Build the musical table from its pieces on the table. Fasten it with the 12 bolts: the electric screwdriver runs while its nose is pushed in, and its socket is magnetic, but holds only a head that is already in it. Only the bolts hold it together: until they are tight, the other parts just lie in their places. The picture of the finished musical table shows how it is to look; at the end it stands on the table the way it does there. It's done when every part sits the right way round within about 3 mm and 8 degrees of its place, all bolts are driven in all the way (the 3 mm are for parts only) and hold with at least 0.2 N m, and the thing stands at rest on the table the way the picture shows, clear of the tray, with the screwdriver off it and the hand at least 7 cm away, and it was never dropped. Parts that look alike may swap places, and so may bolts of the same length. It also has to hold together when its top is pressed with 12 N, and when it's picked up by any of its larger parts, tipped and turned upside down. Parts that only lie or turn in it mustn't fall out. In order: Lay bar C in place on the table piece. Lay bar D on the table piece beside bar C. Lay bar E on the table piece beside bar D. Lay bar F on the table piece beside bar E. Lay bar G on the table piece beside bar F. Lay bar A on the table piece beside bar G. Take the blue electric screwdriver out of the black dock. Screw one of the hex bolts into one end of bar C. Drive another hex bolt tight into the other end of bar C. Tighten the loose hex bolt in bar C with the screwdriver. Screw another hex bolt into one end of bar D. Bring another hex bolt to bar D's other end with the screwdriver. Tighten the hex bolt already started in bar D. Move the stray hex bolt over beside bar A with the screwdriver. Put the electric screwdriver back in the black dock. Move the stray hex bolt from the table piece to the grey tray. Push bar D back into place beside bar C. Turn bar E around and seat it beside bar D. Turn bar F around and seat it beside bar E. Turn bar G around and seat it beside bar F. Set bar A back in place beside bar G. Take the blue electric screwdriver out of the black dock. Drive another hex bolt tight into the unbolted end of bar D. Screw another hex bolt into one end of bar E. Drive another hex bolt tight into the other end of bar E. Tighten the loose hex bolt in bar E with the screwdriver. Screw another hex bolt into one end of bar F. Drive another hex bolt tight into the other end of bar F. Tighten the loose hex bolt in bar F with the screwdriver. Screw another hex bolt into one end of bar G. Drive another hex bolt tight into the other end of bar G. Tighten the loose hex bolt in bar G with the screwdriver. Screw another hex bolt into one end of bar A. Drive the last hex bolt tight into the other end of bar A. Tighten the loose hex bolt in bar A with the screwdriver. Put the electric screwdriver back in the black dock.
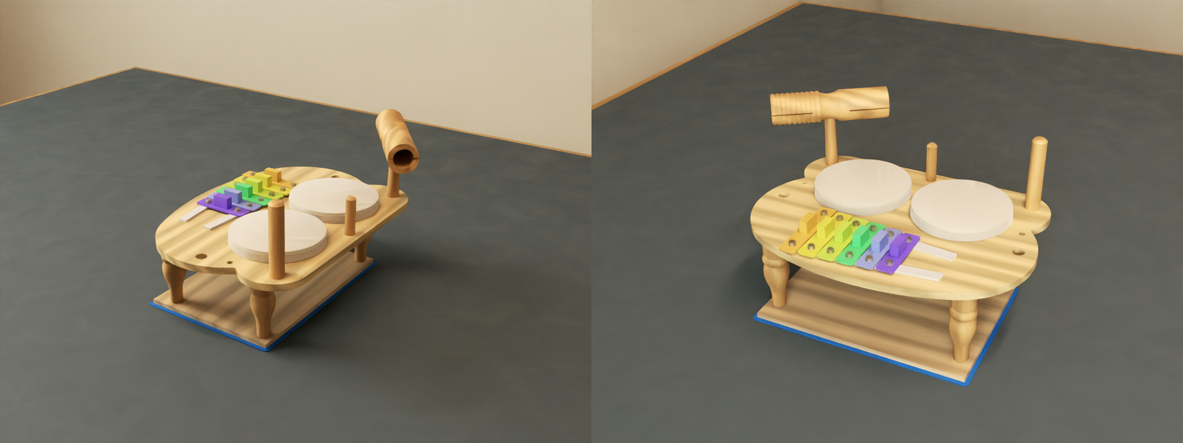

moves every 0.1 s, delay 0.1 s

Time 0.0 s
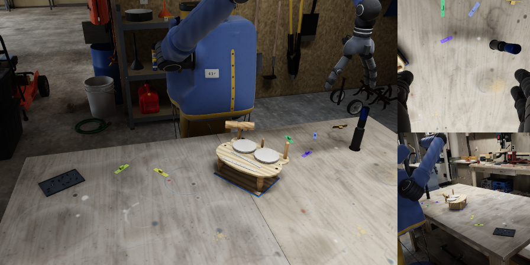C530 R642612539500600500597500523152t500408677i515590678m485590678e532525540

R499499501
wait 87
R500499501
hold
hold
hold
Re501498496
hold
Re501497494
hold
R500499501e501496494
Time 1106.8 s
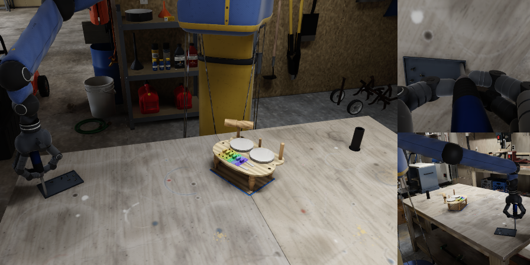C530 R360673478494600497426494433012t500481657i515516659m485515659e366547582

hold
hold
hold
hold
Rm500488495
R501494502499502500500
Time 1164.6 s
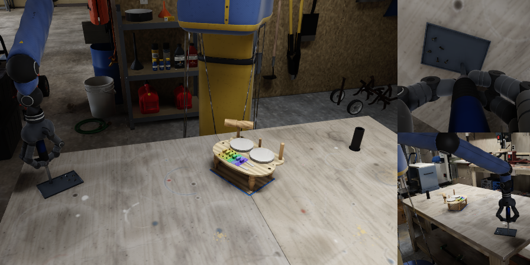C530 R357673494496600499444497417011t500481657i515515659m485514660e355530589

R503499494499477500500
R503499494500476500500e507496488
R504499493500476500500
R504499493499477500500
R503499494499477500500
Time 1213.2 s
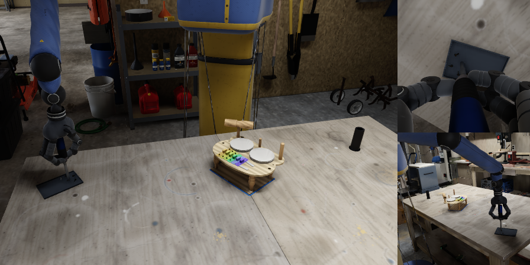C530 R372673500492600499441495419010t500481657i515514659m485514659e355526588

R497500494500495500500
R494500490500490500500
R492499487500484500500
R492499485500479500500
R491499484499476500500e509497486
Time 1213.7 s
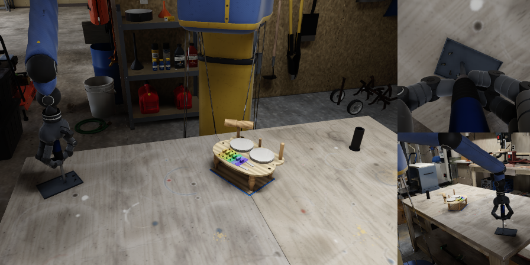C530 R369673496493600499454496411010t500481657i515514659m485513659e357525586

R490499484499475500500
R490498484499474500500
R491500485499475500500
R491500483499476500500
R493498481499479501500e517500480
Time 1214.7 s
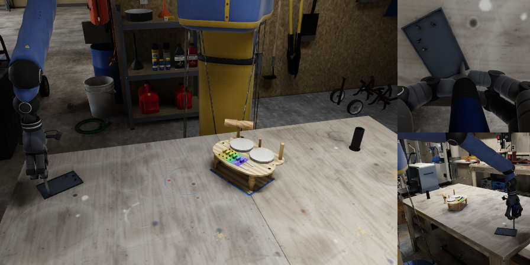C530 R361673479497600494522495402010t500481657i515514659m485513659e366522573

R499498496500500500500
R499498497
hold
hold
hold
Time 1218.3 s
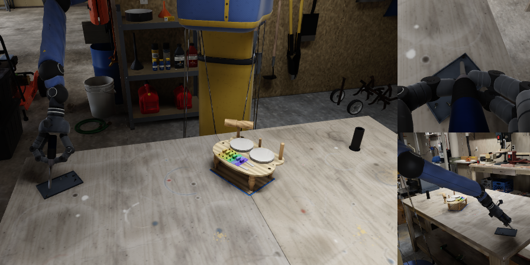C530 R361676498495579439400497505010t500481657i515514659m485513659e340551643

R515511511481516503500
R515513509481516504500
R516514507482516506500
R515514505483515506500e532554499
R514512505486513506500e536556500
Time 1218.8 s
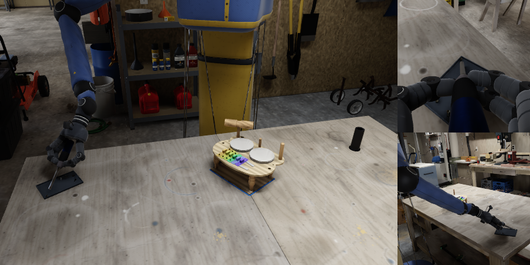C530 R367682502471556422406498534010t500481657i515514659m485513659e348569650

R512511504489511506500
R509507502492508505500
R505503501495504504500
hold
R502498501
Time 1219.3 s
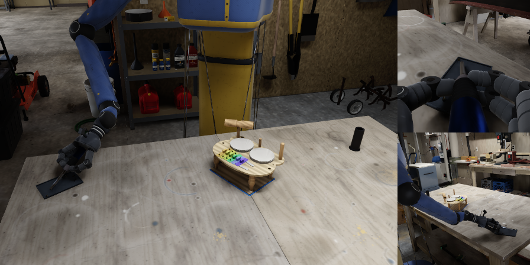C530 R371687503454540420413499549010t500481657i515514659m485513659e361588649

hold
R503497501500501500500
hold
R502498500
hold
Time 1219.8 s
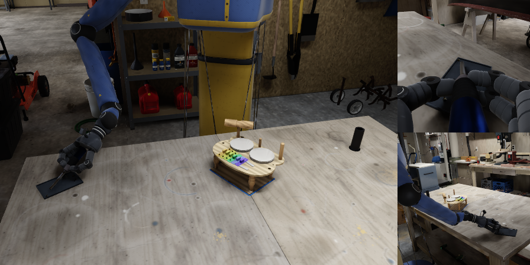C530 R371687503453539421413499550010t500481657i515514659m485513659e362588648

hold
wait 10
R501498500
R500499498
R500500496
R500500496
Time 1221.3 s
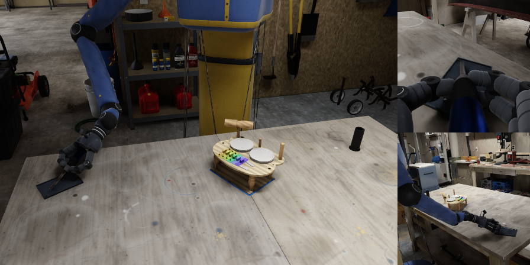C530 R371687502453539421413498550010t500481657i515514659m485513659e362589648

R501499496
R501499496
R501499496
R500499497
R501500499
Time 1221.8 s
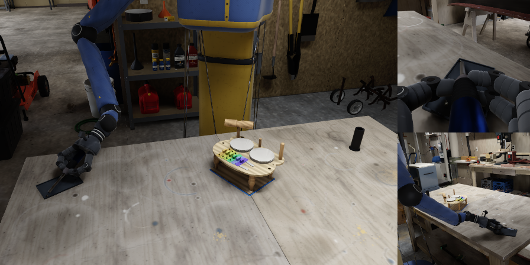C530 R371688500453539421414498550010t500481657i515514659m485513659e363590646

R501500500
Ri500487493
R501499501
hold
R502500500
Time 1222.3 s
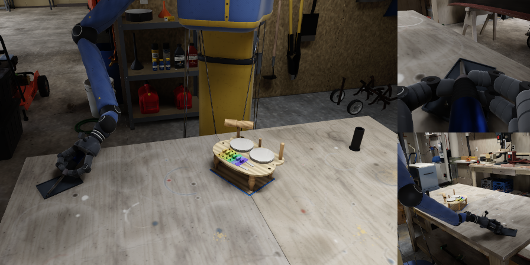C530 R371689499453539421413498550010t500481657i515514659m485513659e364590646

hold
R501497501
R501495501
hold
hold
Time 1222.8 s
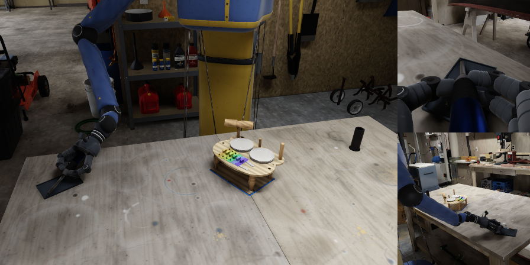C530 R371689499453539421414498550010t500481657i515514658m485514659e364591646

hold
hold
hold
hold
R501498501
Rm500489493
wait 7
R501497500
R500497499
R499498498
R500499498
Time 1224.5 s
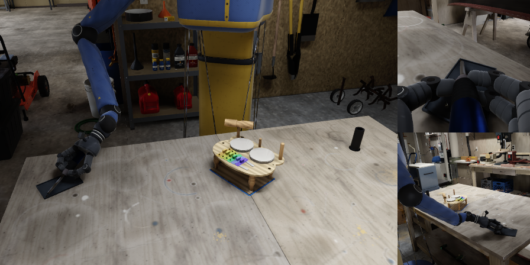C530 R371689499453539421414498550010t500481657i515514658m485513659e364590646

R500498498
R500498499
R500498498
R500498497
R500498498
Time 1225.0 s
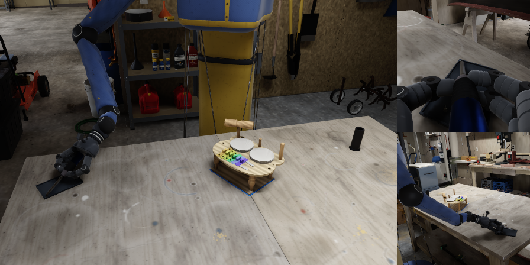C530 R370689497453539421414498550010t500481657i515514658m485513659e364591645

R501498499
R501498498
R502499498
R502499498
R502498498
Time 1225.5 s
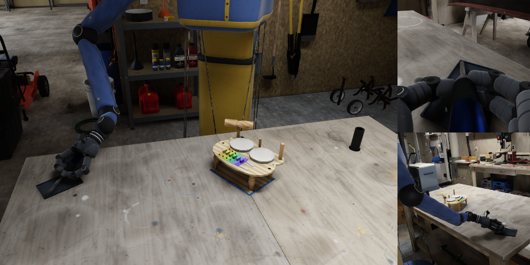C530 R370689497453539421414499550010t500481657i515514658m485513659e365591645

R502498498
R501499497
hold
R499499498i500487494
R499499497
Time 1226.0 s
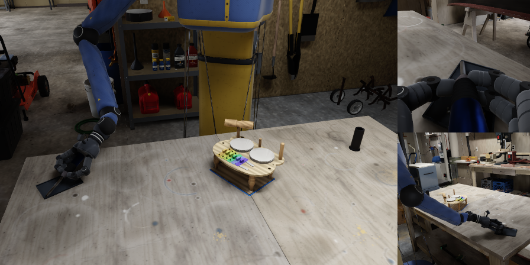C530 R370689496453539421414498551010t500481656i515514658m485513659e365592644

R499500497
R499500497
hold
R500499497
hold
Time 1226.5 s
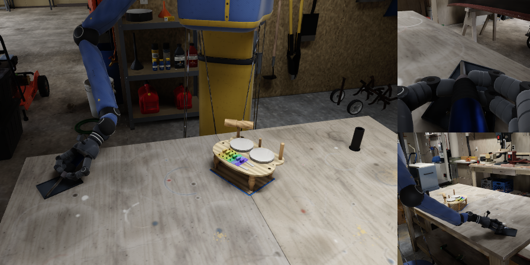C530 R370689496453538421414498551010t500481656i515514658m485513659e366592644

hold
R500499497
hold
hold
hold
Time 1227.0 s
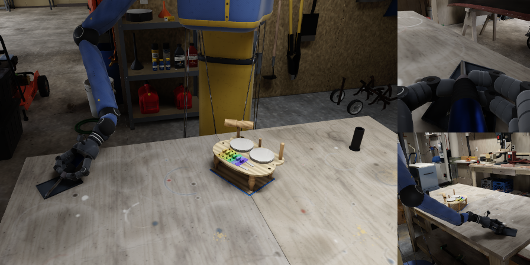C530 R370690495453538421414498550010t500481657i515515658m485513659e366592644

hold
R500499499
hold
R501498501
R502497502
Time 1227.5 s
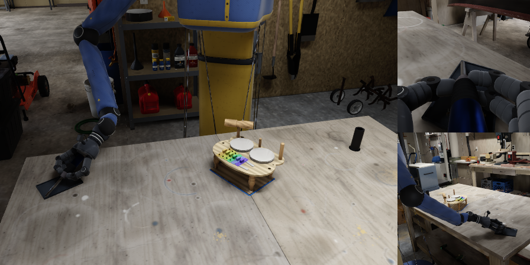C530 R370689495453538421414498550011t500481657i515515659m485514659e366592644

R501495508e494494504
R501492516
R501490519
R501492514
R501495508
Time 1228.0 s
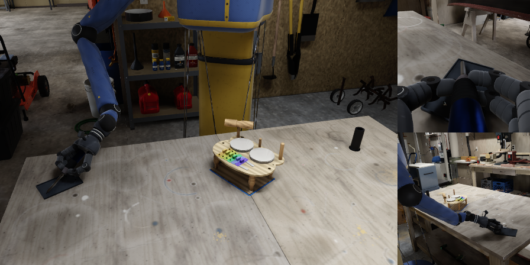C530 R370687501453539421414499550011t500481657i515515659m485514659e363590648

Rm500489494
hold
hold
hold
hold
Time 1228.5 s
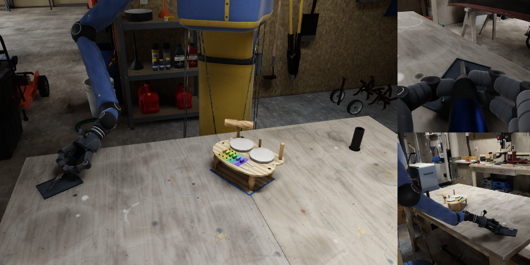C530 R370687502453539421413498550011t500481657i515515659m485514659e362589649

hold
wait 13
R502493501
R503483502e492490502
R508475503501497499500
R519471505504493498500
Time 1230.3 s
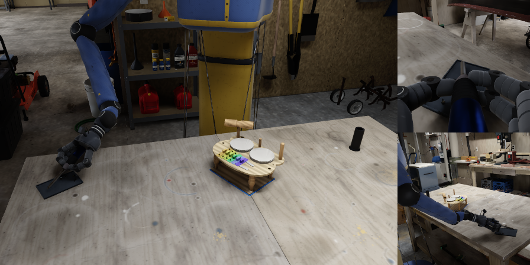C530 R371684503453539421413498550011t500481657i515515659m485514659e360587650

R531471507506489498500
R540475508508485498500e478470511
R545478508510481497500
R545480508511478497500e477462507
R543480507512476497500
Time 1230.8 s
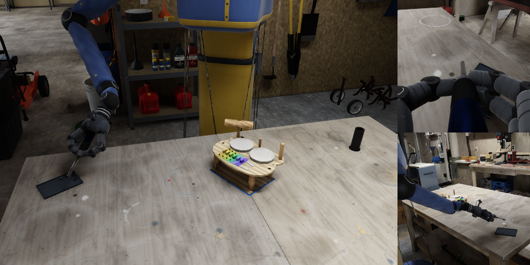C530 R388671506473550418404497529011t500481657i515515659m485514659e350574656

R541480505513476498500
R540480503514476499500e485467490
R538480501514475501500
R537481499514475502500
R538483496514476503500
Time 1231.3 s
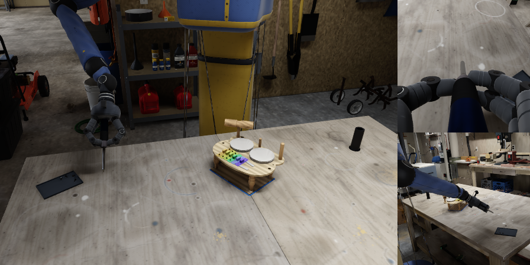C530 R413661508510570429402496481011t500481657i515515659m485514659e341556650

R539482494514476504500e502486457
R539483494514476505500
R539484494513476506500t500515491
R540486495512476508500e515491441
R542487495511476509500
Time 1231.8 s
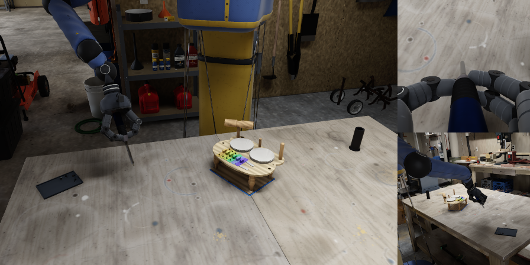C530 R432654506528583452417496444010t500481657i515515659m485514659e344552631

R544488494511476509500
R547488493510476510500e531491430
R550487492508477511500
R552486493507478512500
R552487496506478512500e546488432
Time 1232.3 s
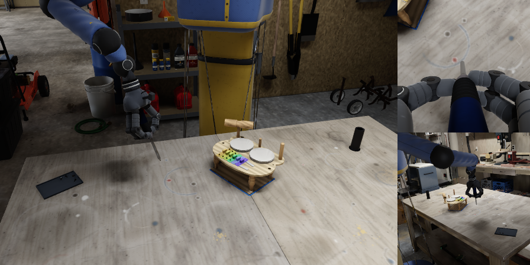C530 R456649504527594480450496413010t500481657i515515659m485514659e358548596

R553488497505479512500
R553489498504480511500
R556489500503480511500e556479441
R555489503501481511500e558458439
R553488506500482511500e560443441
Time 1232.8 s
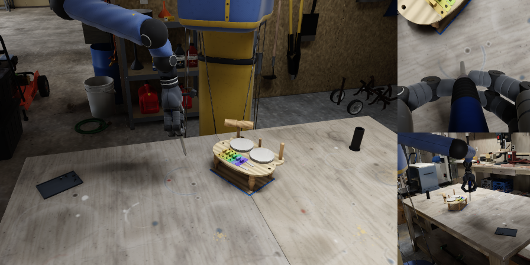C530 R487644503511599495492496400010t500481657i515515659m485514659e390535556

R550487507500483510500e562448450
R550488508500483509500e563459459
R550492508500483507500m500490494e562466467
R549495509500484504500
R551494509500485502500e547493483
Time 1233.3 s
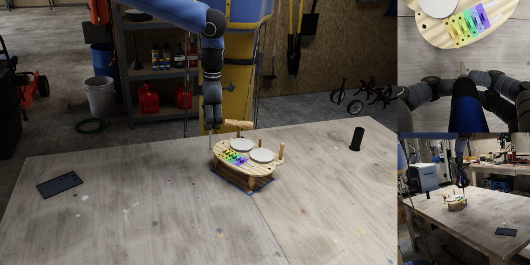C530 R511640506496600496522497402010t500481657i515515659m485514659e418516537

R548496509500487500500
R543498506500490500500
R531504504500493500500
R517510503499496499500e514507498
R507511502
